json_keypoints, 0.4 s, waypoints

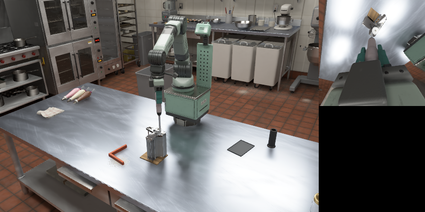R 473 111 370, 0 -1 -100, -73 -68 0, 34. Camera 1507 891 947, -72 -54 -43, -59 81 -4
{"arm": {"points": [473.2, 111.5, 490.4, 493.2, 129.2, 370.3, 453.5, 92.0, 370.5]}}

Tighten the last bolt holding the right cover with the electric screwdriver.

{"arm": {"points": [477.1, 120.1, 486.4, 485.3, 127.0, 366.4, 469.8, 112.4, 366.4]}}
